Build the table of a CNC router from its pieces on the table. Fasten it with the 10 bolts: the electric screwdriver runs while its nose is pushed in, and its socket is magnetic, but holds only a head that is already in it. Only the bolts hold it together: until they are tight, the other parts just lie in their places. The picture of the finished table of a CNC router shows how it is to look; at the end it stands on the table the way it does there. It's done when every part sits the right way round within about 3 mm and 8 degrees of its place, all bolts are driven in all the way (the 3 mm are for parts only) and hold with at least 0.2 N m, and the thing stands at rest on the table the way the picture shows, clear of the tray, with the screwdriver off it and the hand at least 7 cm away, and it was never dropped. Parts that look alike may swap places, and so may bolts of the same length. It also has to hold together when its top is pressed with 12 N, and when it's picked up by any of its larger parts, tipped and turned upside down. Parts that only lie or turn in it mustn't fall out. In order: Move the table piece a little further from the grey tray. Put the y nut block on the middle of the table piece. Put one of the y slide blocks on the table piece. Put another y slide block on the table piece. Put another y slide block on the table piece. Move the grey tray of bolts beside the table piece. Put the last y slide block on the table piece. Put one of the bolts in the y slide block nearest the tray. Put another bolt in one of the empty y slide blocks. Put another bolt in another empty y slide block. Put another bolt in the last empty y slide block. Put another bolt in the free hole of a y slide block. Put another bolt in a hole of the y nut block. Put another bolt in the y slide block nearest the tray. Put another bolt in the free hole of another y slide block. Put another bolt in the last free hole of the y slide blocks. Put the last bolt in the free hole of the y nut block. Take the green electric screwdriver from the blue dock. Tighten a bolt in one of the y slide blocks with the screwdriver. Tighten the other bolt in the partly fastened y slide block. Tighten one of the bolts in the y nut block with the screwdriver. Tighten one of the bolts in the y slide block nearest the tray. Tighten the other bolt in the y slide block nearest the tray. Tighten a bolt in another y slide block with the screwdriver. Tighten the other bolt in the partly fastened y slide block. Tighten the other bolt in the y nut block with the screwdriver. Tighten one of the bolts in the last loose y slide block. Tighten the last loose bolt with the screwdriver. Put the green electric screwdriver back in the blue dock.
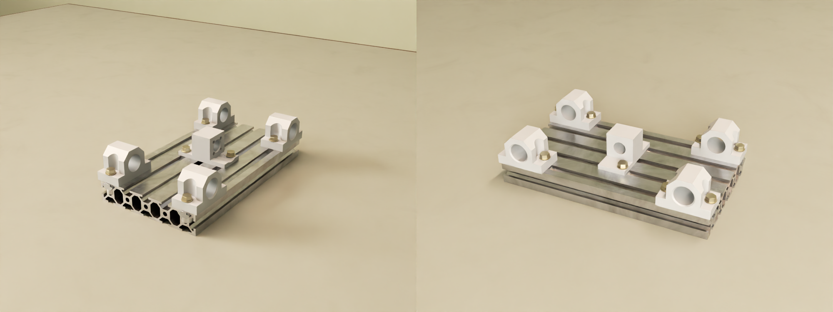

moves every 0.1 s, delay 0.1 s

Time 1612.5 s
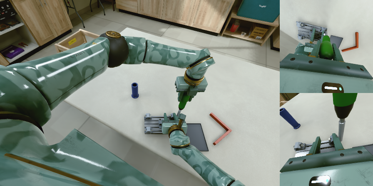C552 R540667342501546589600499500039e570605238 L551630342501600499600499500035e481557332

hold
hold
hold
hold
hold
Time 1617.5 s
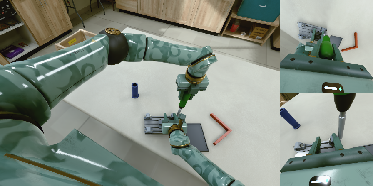C552 R540667342501546589600499500039e570605238 L552627342500600500600500500035e481555332

L510496500
L507499500
hold
hold
hold
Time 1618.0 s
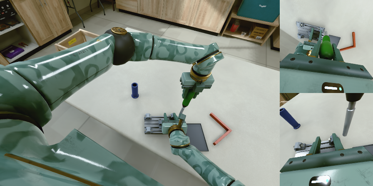C552 R540667342501546589600499500039e570605238 L555625342500600500600500500035e485554330

hold
L500499499
hold
hold
hold
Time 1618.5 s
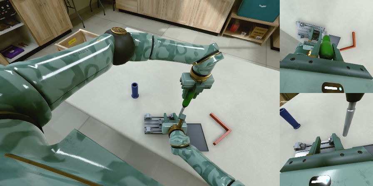C552 R540667342501546589600499500039e570605238 L555626342500600500600500500035e485554330

hold
L500499500
hold
hold
hold
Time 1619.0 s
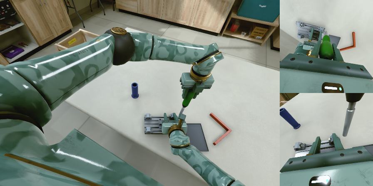C552 R540667342501546589600499500039e570605238 L555626342500600500600500500035e485554330

hold
hold
hold
hold
hold
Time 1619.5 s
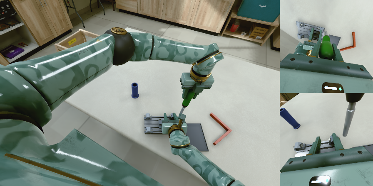C552 R540667342501546589600499500039e570605238 L555626342500600500600500500035e485554330

hold
hold
hold
hold
hold
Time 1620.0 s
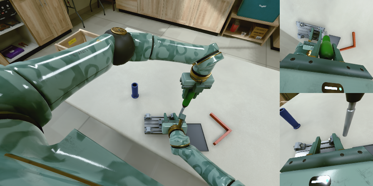C552 R540667342501546589600499500039e570605238 L555626342500600500600500500035e485554330

hold
hold
hold
hold
hold
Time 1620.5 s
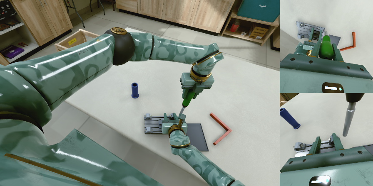C552 R540667342501546589600499500039e570605238 L555626342500600500600500500035e485554330

hold
hold
hold
hold
hold
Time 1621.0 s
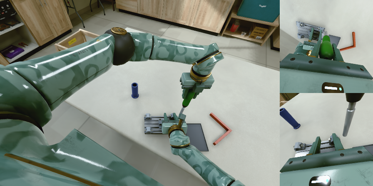C552 R540667342501546589600499500039e570605238 L555626342500600500600500500035e485554330

hold
hold
hold
hold
hold
